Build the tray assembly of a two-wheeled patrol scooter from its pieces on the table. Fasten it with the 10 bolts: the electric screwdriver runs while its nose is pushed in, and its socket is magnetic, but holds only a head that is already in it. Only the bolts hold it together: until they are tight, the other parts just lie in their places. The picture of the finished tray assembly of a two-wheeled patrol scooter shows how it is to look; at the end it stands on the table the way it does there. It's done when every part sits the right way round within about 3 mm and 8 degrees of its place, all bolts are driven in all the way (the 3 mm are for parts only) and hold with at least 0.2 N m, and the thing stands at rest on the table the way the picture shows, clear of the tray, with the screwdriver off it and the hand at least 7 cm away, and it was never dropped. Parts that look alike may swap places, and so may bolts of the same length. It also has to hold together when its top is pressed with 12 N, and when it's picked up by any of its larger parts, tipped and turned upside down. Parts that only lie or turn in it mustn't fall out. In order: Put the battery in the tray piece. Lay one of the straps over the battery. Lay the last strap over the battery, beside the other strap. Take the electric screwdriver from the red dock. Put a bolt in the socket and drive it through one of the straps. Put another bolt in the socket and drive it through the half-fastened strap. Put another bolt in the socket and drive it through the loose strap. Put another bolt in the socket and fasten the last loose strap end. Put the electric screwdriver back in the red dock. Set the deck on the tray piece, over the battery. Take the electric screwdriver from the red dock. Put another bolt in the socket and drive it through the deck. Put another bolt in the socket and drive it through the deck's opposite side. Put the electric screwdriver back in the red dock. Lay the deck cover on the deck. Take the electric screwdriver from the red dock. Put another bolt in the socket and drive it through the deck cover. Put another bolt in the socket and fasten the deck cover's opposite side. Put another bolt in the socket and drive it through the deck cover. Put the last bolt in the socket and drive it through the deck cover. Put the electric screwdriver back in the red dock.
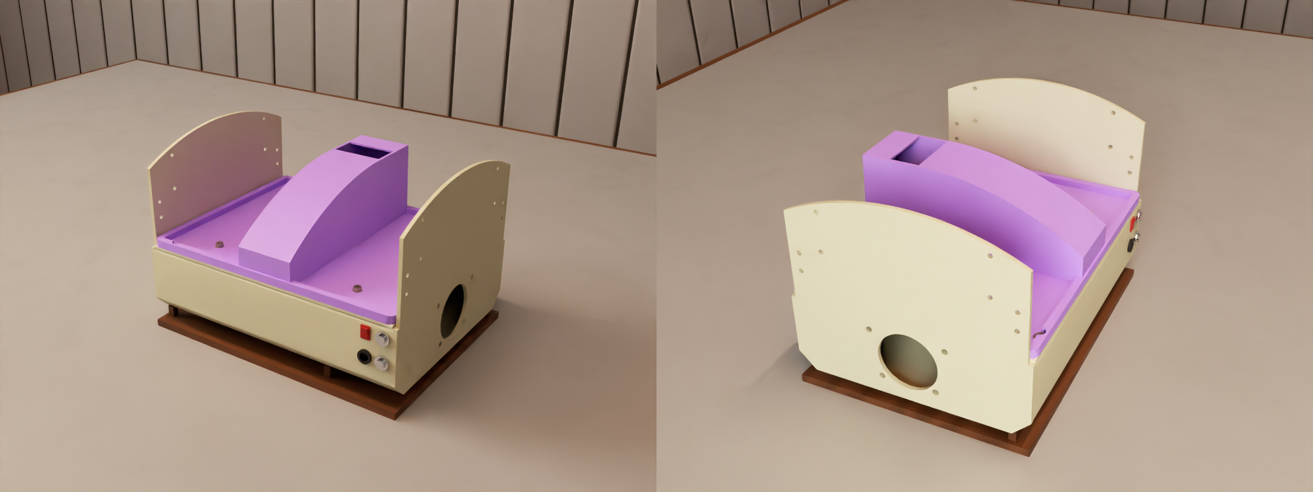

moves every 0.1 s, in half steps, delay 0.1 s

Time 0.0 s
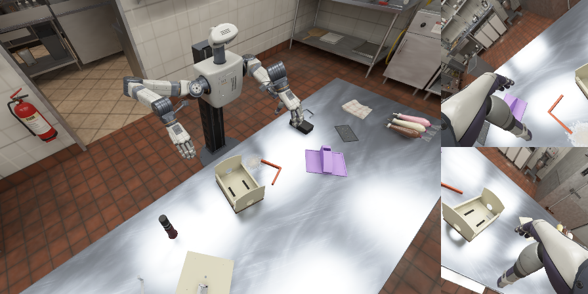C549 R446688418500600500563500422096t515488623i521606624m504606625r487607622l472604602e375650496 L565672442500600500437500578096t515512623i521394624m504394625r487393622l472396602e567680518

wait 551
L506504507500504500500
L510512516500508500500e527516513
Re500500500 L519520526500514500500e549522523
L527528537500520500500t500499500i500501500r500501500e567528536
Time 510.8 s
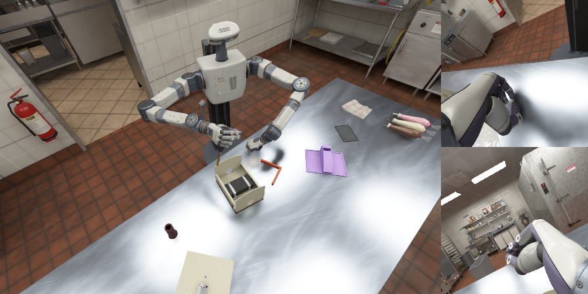C549 R508660408598520495503462408000t517531623i522543623m505541622r490539574l479537573e392675476 L535768476499600500598500481003t517466606i518439607m506457574r490460565l478460559e606687524

L500472500
L502468501
L502466501
L501470498
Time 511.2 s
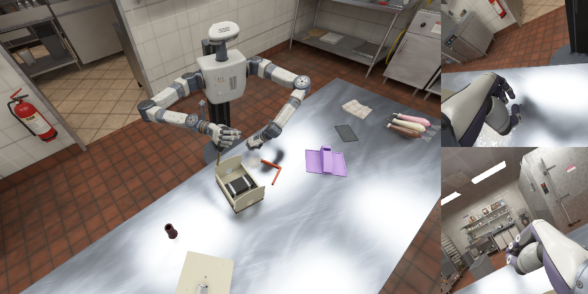C549 R508660408598520495503462408000t517532623i522543623m505541622r490539574l479537573e392675476 L535763476500600500598500481004t517467606i518439607m506457574r490460566l479461560e607684525

L500478500e500480500
L499486502
L499492502
L500498500
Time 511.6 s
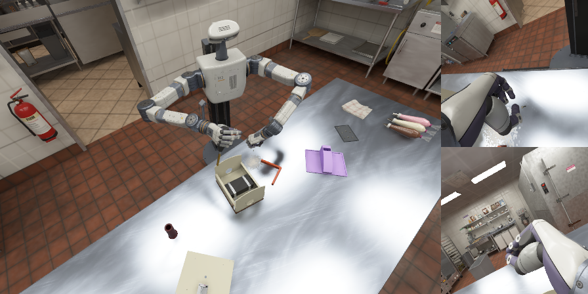C549 R508659408598520495503462408000t517532623i522543623m505541622r490539574l479537573e392675476 L535758476500600500598500481004t517467606i518439607m506457574r490460566l479461560e608680525

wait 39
Ri499496498
hold
hold
hold
hold
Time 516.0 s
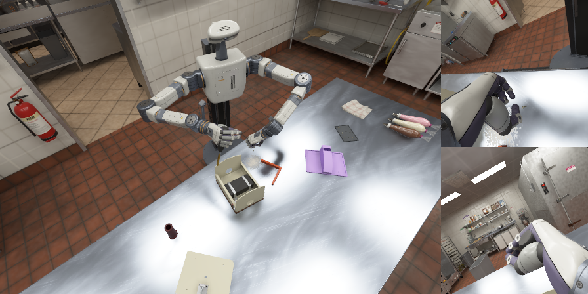C549 R508660408598520495503462408000t517531623i523543623m505541622r490539574l479537573e392675476 L535757476499600500598500481004t517467606i518439607m506457574r490460566l479461560e608680525

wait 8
L499498502498502499500
L499496502498506499500
L500496500500510500500
L500496500502514501500
L500500500501518498500
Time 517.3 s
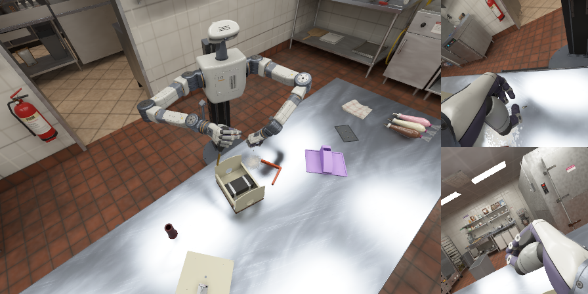C549 R508660408598520495503462408000t517531623i523543623m505541622r490539574l479537573e392675476 L535757476500600499597500475004t517467606i518439607m506457574r490460566l479461560e607681524

L501504503501520498500
L501510503500518500500
L501516503500510500500
L501518503500506500500
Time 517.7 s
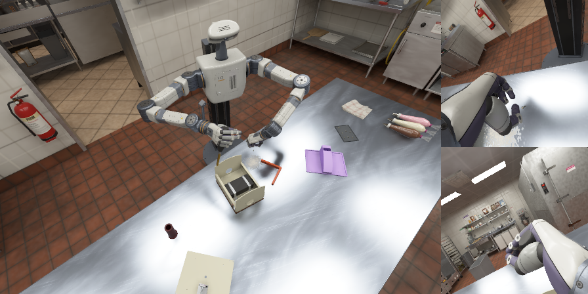C549 R508660408598520495503462408000t517531623i523543623m505541622r490539574l479537573e392675476 L536758476500600500593500464004t517467606i518439607m506457574r490460566l479461560e605682522

L500514500
L500508500
L500504500
hold
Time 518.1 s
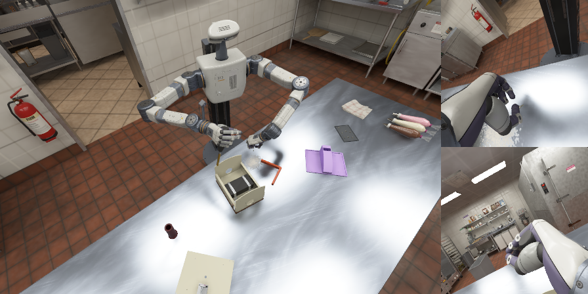C549 R508660408598520495503462408000t517531623i523543623m505541622r490539574l479537573e392675476 L535761476500600500592500461004t517467606i518439607m506457574r490460566l479461560e604684522

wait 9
Rt502504499
hold
hold
hold
hold
hold
hold
L498504499
L498512499e494500495
L498522499
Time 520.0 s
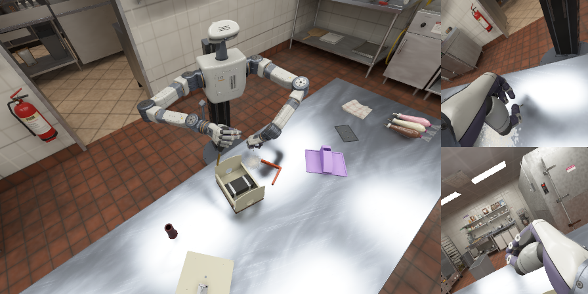C549 R508660408598520495503462408000t518532622i523543623m505541622r490539574l479537573e392675476 L535762476500600500592500461004t517467606i518439607m506457574r490460566l479461560e604684521

Rt501504499 L498528499502500501500
L499528502
L500522500
L500516500
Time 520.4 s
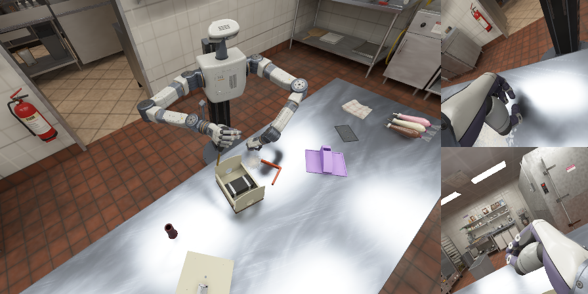C549 R508660408598520495503462408000t518532622i523543623m505541622r490539574l479537573e392675476 L535767476500600501592501461004t517467606i518439607m506457574r490460566l479461560e602687521

L500510500
L500506500
L501504503
L501504503i500500501
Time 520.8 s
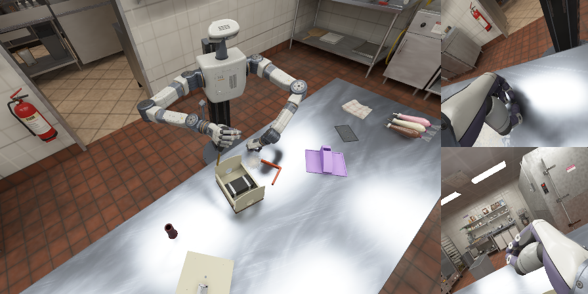C549 R508660408598520495503462408000t518532622i523543623m505541622r490539574l479537573e392675476 L535769476500600501592501461003t517467606i518439607m506457574r490460566l479461560e602689521

hold
Lt500500501
L502504501
hold
Li499500502
Lt500501501
hold
Li499499501
Lt500496500i500504501
Li500505500
Lt500496500
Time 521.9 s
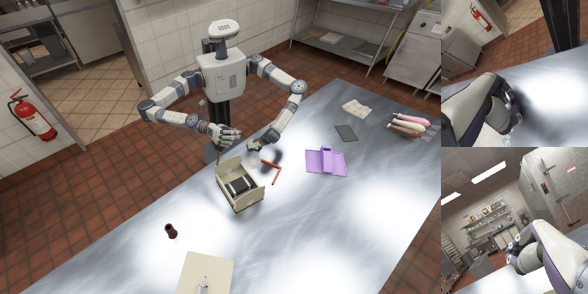C549 R508660408598520495503462408000t518532622i523543623m505541622r490539574l479537573e392675476 L535769476499600501592501461001t517465607i518441608m506457574r490460566l479461560e602689521

Lt500497500i500505500
Li500505500
hold
Lt500497500i500503500
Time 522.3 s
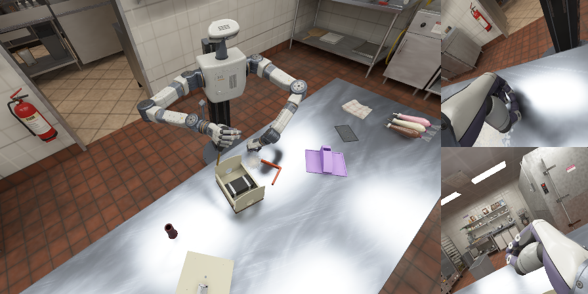C549 R508660408598520495503462408000t518532622i523543623m505541622r490539574l479537573e392675476 L535769476499600501592501461000t517461607i519447608m506457574r490460566l479461560e602689521

Lt500500499i500501500
Lm500500499r500500498l500499498
Lt500499499i500502499m500500498r500500497
Lt500499500i500501500r500500498l500500499
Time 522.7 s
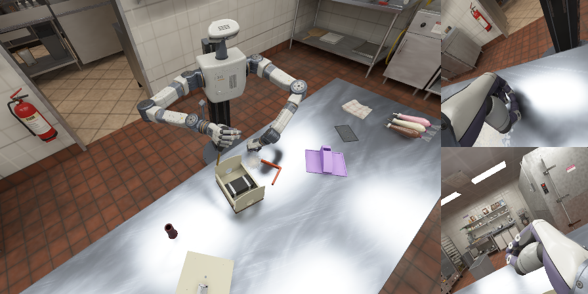C549 R508660408598520495503462408000t518532622i523543623m505541622r490539574l479537573e392675476 L535769476499600501592501461000t517461606i519447607m506457573r490460565l479461559e602689521

Lm500500501r500500501l500501501
Lt500501500i500498500r500500502l500500501
Lt500504500i499496500l500500501
Lt500507502i499493501
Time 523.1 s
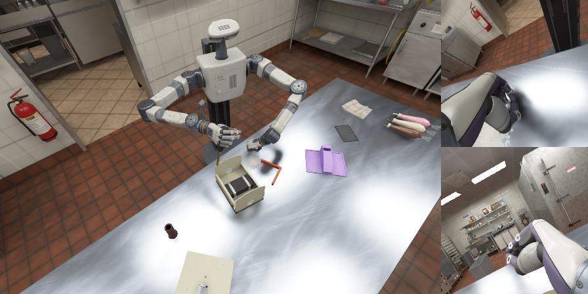C549 R508660408598520495503462408000t518532622i523543623m505541622r490539574l479537573e392675476 L535769476500600501592501461000t517462606i519446606m507457574r490460566l479461559e602689521

Lt500508502i499492501
Lt500507502i499491502
Lt500506501
Lt500505501i499495502
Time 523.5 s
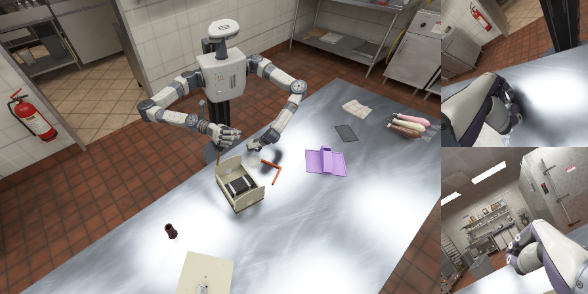C549 R508660408598520495503462408000t518532622i523543623m505541622r490539574l479537573e392675476 L535769476500600501592501461004t517467606i518439607m506457574r490460566l479461559e602689521

L500500500t501500500i499500500
L497494501t500496499i500504499m500500498r500500498l500500499
L497486501t501493498i501506498m500500497r500500497l501500497
L500478500t500494498i501506498m500500497
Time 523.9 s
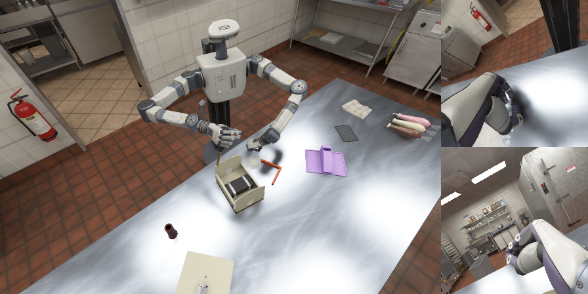C549 R508660408598520495503462408000t518532622i523543623m505541622r490539574l479537573e392675476 L535768476500600501592501461003t518467606i518440607m507457573r490460565l479461559e602689521

L503470499m500500497r500500497l501499497e504478500
L501466498t499503502i499496502m500500502r500500502l500500502
L501466498r500500502l500500502
L500470500i499496502m500499503r500500503
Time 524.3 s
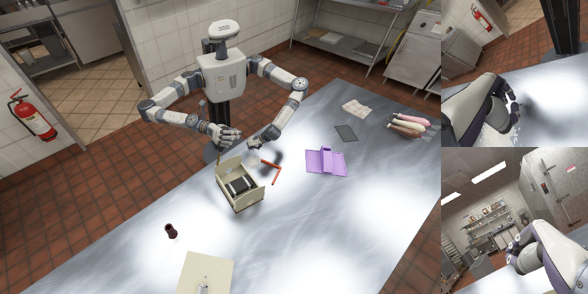C549 R508660408598520495503462408000t518532622i523543623m505541622r490539574l479537573e392675476 L535761475500600501592501461001t517465606i518441607m507457572r490460564l479461558e603684521

L502478501m500500502r500500502l500500502
L502486501l500500501
hold
L499498502
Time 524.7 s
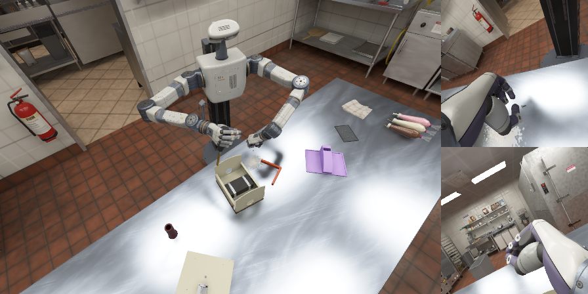C549 R508660408598520495503462408000t518532622i523543623m505541622r490539574l479537573e392675476 L535758475500600501592501461003t517466607i518439608m507457574r490460566l479461560e604683522

hold
L500500500
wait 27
Rt500504499
hold
hold
hold
hold
hold
hold
hold
Rt501504500
hold
hold
hold
hold
hold
Rt502504499
hold
hold
hold
Rt501504499
hold
hold
L500500500500502500500
L499498502500504500500
